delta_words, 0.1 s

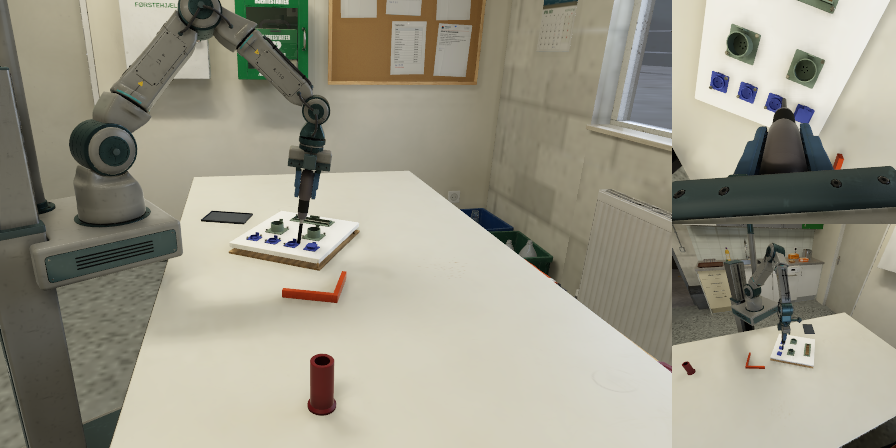R -76 389 1302, -13 99 -1, 99 13 5, 34. Base. Camera 569, 1 34 94, 100 -2 0

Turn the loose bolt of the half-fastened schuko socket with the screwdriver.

R right 16 down 3 away 1 tipleft 5 close 10
